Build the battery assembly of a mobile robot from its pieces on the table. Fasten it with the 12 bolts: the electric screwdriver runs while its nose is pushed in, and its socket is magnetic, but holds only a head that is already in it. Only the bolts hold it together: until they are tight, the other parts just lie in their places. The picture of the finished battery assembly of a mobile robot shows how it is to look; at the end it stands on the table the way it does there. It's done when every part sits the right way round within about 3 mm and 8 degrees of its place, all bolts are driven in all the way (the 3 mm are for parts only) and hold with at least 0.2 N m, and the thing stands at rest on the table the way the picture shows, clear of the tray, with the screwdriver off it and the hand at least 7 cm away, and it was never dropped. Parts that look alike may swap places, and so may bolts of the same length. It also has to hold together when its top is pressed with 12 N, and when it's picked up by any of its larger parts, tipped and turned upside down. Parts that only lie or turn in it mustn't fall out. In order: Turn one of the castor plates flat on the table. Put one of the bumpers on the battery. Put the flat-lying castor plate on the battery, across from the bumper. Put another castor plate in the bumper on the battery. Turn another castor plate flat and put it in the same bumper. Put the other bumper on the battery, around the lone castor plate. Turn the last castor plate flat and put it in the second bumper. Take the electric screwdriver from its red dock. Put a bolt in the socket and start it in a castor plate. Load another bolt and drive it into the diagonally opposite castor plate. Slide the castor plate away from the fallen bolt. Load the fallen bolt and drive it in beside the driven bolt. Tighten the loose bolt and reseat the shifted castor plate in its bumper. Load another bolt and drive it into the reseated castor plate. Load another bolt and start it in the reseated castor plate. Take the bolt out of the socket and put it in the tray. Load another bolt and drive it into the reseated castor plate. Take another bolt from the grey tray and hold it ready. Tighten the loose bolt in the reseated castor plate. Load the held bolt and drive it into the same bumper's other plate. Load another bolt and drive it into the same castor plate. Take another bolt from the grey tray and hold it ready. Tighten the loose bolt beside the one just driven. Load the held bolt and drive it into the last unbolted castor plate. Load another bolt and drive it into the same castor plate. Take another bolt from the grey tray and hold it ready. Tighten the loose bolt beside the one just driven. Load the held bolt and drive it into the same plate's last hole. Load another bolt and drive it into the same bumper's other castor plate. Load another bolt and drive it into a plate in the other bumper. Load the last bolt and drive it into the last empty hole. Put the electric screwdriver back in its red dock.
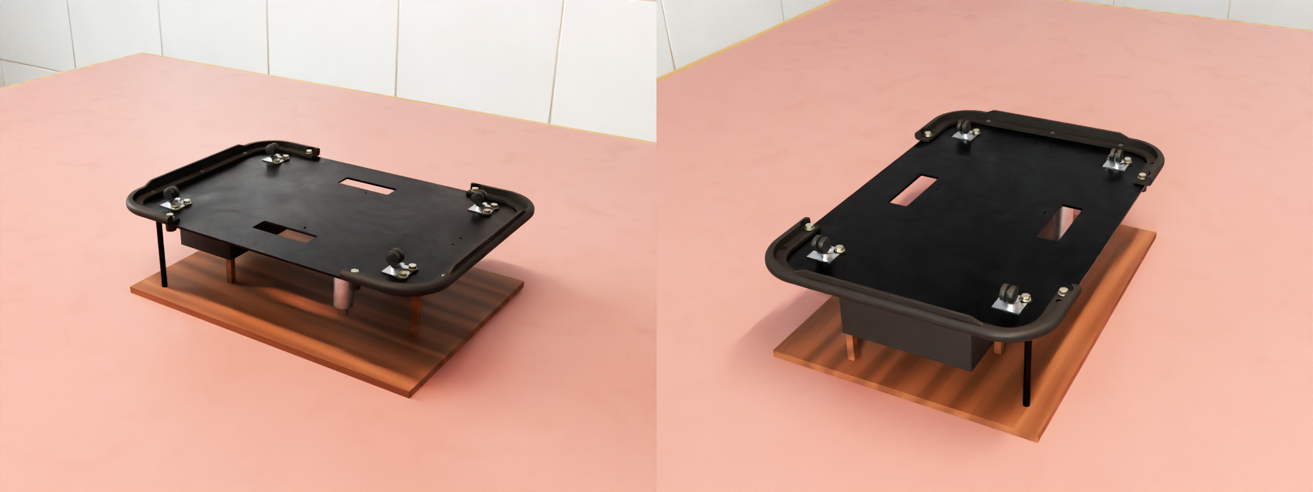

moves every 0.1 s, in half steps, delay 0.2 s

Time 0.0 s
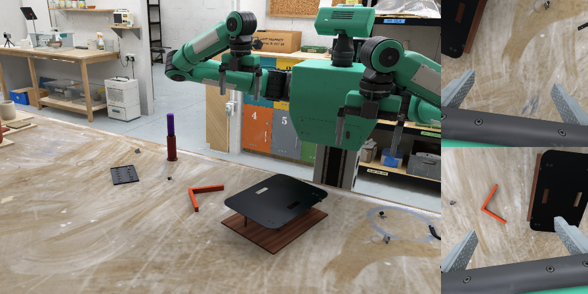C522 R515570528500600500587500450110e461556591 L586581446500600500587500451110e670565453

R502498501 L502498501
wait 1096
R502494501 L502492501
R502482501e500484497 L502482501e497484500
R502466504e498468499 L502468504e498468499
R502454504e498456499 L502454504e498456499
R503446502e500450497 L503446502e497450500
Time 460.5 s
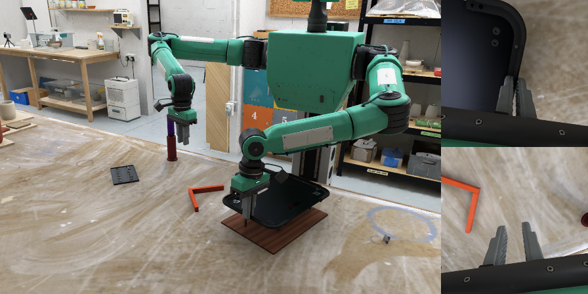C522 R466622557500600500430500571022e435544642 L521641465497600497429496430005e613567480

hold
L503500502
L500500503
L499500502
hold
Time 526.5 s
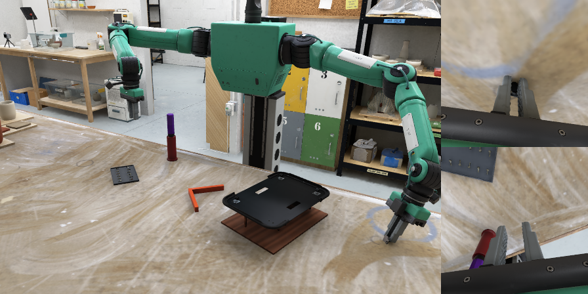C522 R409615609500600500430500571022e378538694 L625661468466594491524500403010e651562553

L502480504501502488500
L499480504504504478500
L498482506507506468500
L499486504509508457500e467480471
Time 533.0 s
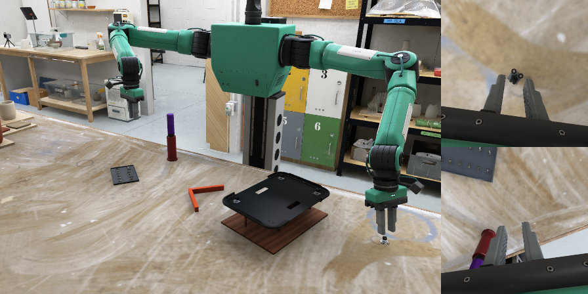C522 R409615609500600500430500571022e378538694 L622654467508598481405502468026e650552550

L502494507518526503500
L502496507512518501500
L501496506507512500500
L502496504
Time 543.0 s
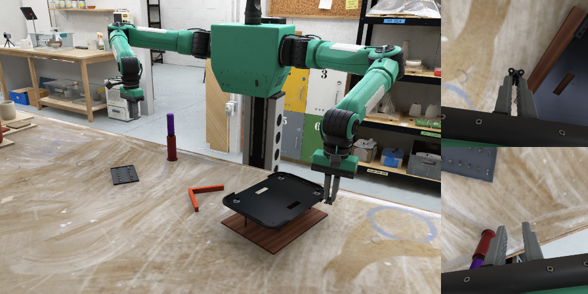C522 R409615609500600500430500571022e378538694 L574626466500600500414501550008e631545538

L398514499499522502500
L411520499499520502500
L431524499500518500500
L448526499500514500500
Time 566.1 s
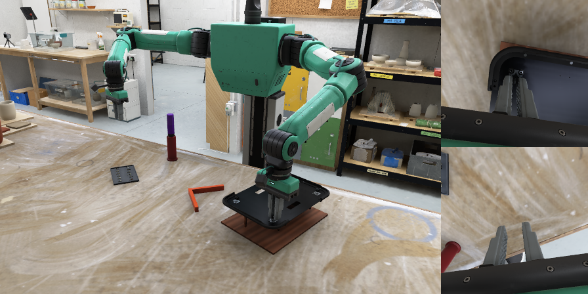C522 R387622628500600500430500571022e382545718 L539640463500600500430500572008e599553528

hold
L503496502
L500492503
L500486503
L500480507
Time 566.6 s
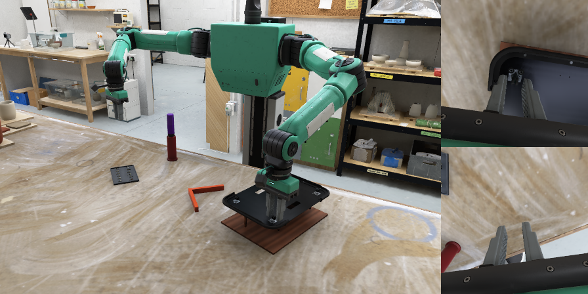C522 R387622628500600500430500571022e382545718 L539640463500600500431500572022e599553528

L496474515500500500540
L488470526500502500540
L479468539500504500534
L469468552500506500500e504474501
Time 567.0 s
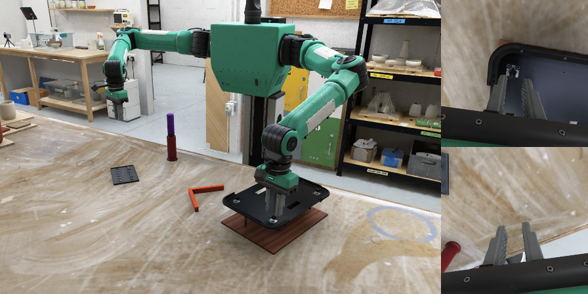C522 R387622628500600500430500571022e382545718 L538636465500600500431500573030e601551528

Re499498494 L461470566500506500500
R502498501 L455476578500506500500e500478500
Re500504497 L453480587500508500500
L449476589502508501500e488478499
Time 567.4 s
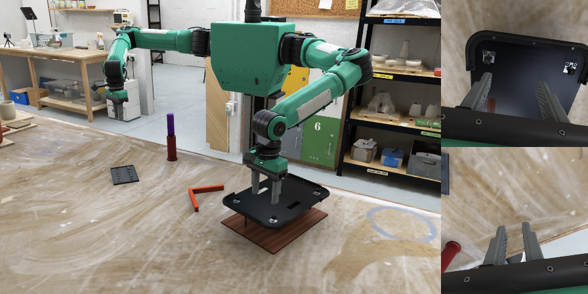C522 R387622628500600500430500571022e382544718 L532629475500600499434501575064e603546528

L449484592503508500500
L443478587500510500500
L446486590500510500500
L446484590502508501500
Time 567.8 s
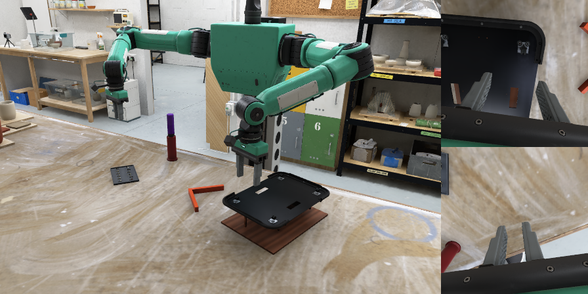C522 R387622628500600500430500571022e382544718 L520625494500600499438501579064e602541528

L449482586502508501500e460486497
L447480588500508500500
L446480590500508500500
L445480591502508501500
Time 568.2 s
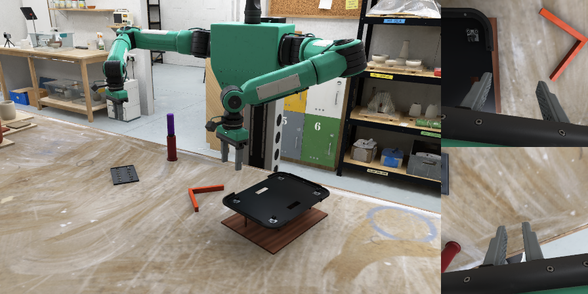C522 R387622628500600500430500571022e382544718 L508622513500600499444500583064e596538528

L447482588502510501500
L449482586500510500500e438486504
L449482586500508500500
L447482585502508501500
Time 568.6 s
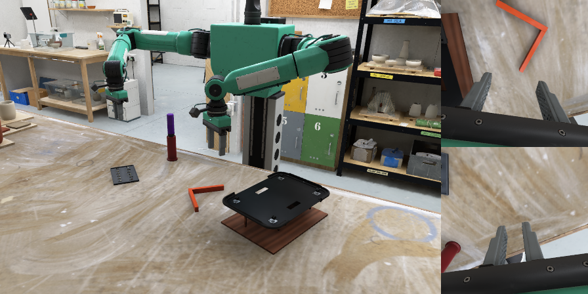C522 R387622628500600500430500571022e382545718 L496618532500600499449500586064e585536528

L447480585502508501500
L449482586500508500500
L447482588500508500500e421488519
L447482588500508500500
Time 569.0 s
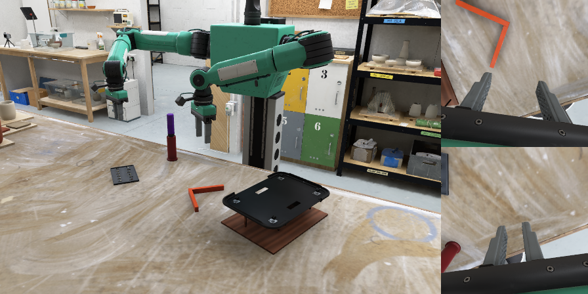C522 R387622628500600500430500571022e382545718 L483614551500600499455500589064e570533529

L447482588502510501500
L445484588502510501500
L447486588500508500500
L448486591500508500500
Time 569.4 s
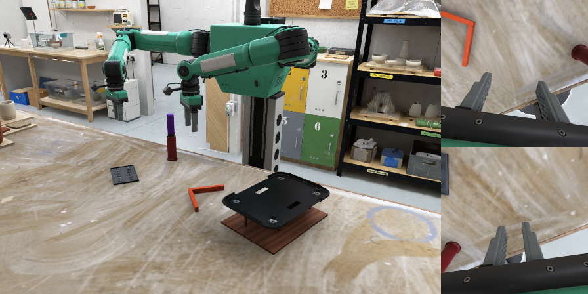C522 R387622628500600500430500571022e382545718 L471611570500600499461500592064e553531534

L449484589502508501500
L453484587502508501500
L454486583500508500500e429494549
L458490571500508500500
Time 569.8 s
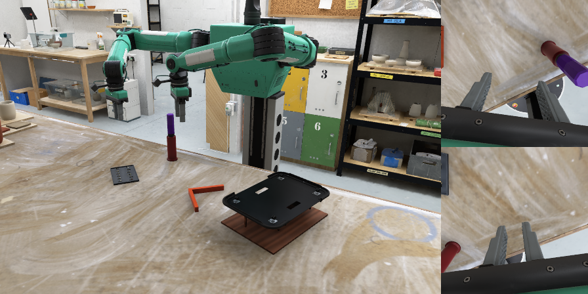C522 R387622628500600500430500571022e382545718 L459608589500600500467500594064e536530542

L464492558
L473494547500504503500
L483496533
L494500518
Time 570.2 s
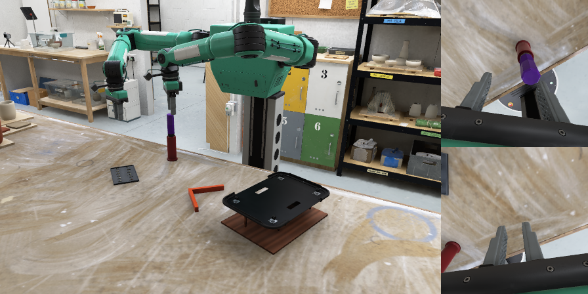C522 R387622628500600500430500571022e382545718 L449606605501600500472500596064e523529552

L498502509500502500500
hold
hold
hold
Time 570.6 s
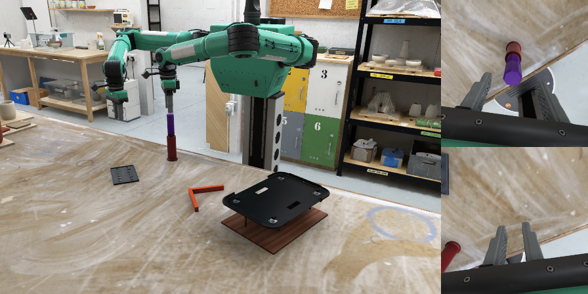C522 R387622628500600500430500571022e382545718 L446606610500600500473500596064e519530555

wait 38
L504500501
L504502501
L504506501500502500482
L504516501500506500500
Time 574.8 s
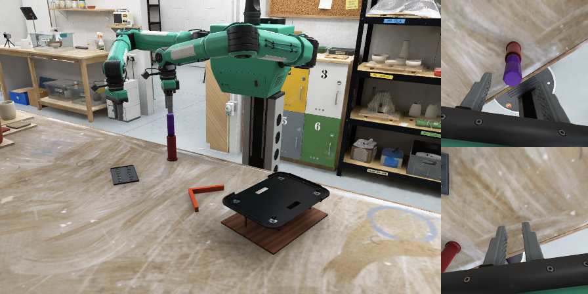C522 R387622628500600500430500571022e382545718 L446606610500600500474500596064e519530555

L504528501500508500500
L506538499500508500500
L504542498499508502500
L504544501499506502500
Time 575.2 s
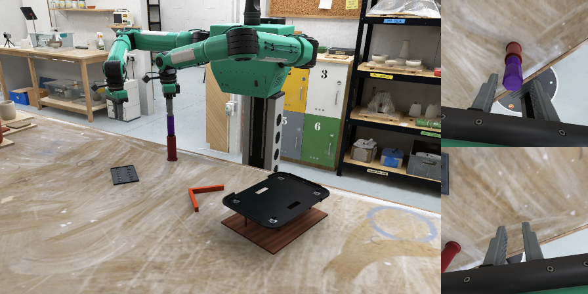C522 R387622628500600500430500571022e382545718 L446611610500600500478500598046e518532555

L505544504500504500500
L504536501
L504526501
L504516498
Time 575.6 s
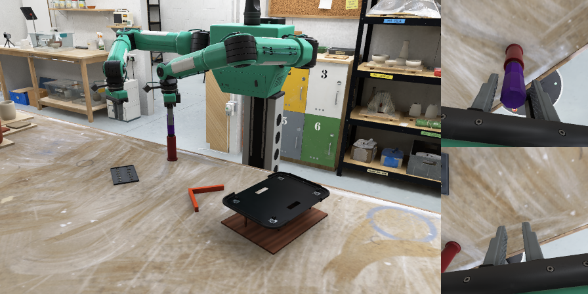C522 R387622628500600500430500571022e382545718 L447621610500600500482500598046e517538555

L504512498
hold
hold
L502498501500500500460
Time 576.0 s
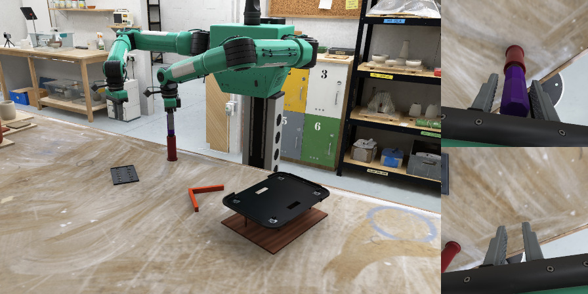C522 R387622628500600500430500571022e382545718 L447625609500600500482500598046e517540555

L502498501500500500460
L503498502500500500460
L504498501499500502490
L504498501500500500490
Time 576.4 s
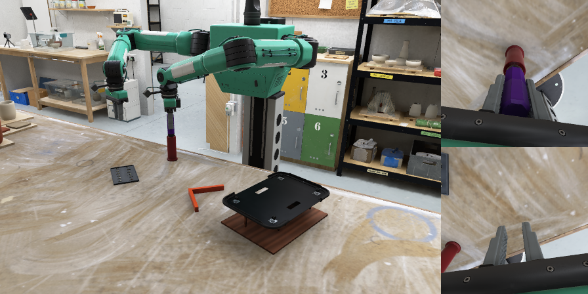C522 R387622628500600500430500571022e382545718 L447625609500600500482500598029e517540555

L503498500500500500490
hold
hold
hold
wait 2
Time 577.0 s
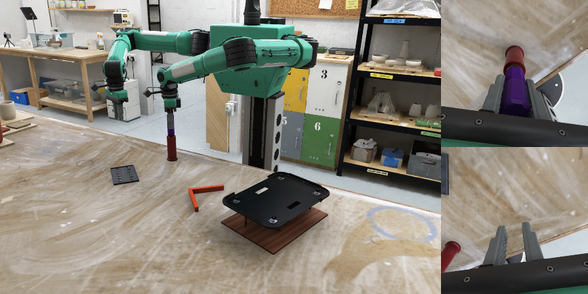C522 R387622628500600500430500571022e382545718 L447625609500600500482500598029e517540555

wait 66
R504498498 L504496501
R506500492 L502492501
R510504483500502500487 L502486501500500500500
R517512470502506497500 L503476500
R522520457504508495500e484486434 L504464498
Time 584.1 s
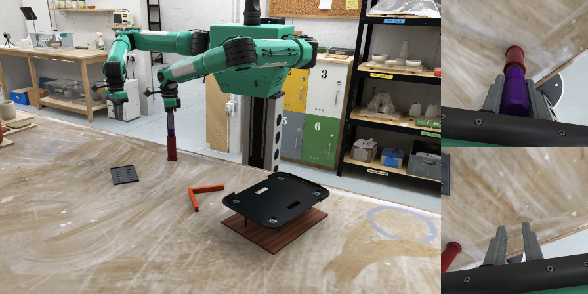C522 R388623627500600500430500571022e381545717 L447624609500600499482501598029e517540555

R527526440504510495500 L504456495
R531530428505510494500 L504450498
R534536421508512493500 L504446501
R536536417506514492500e497504386 L502440501
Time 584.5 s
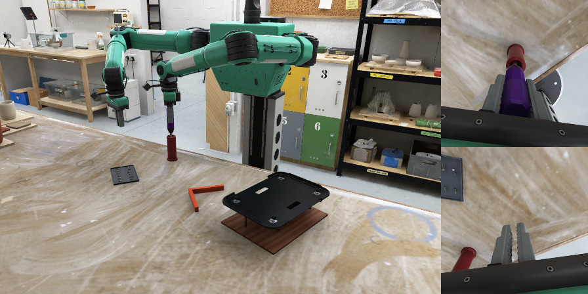C522 R392628616504600503435501576008e379543704 L447617608500600500482500598029e518536554

R540536413505514494500 L503438502
R541534411505514494500 L507440500
R543536412506514492500 L515444494
R540536415504514491500 L526452485
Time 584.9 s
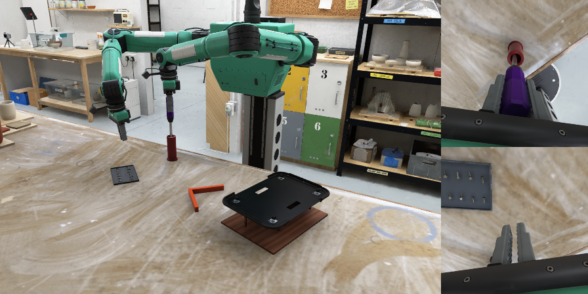C522 R400636597511599507442500582008e378544680 L447605609500600500482500598029e520529554

R537538416503514492500 L540460473
R537538420503512492500 L553468459
R534536431503510492500e531532421 L562474449
R528534441502510494500 L574480443e579494454
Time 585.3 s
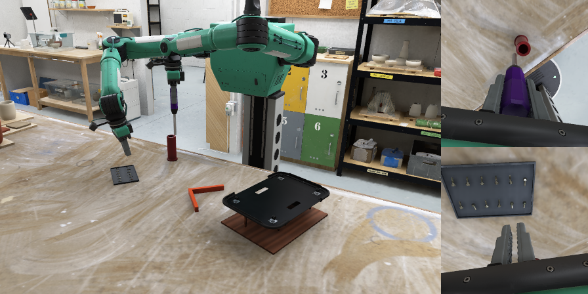C522 R408645578518598510451500587008e382550658 L453595604500600500482500598029e526524550

R521526455500508497500 L582484439
R515520469500504497500 L586484437
R511518486 L587492440
R503508492 L584492437
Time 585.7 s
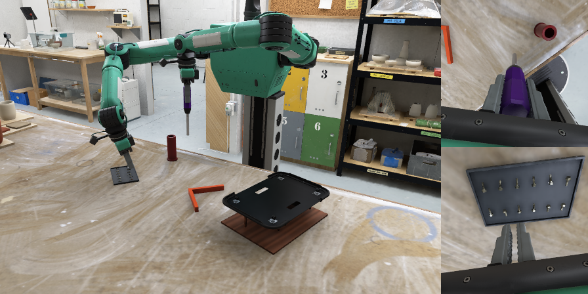C522 R413652566523597511457500590008e389556643 L469592591499600500482500598029e543521541

R501504498 L585492439e604500470
L589492437
L588494435
L587496433
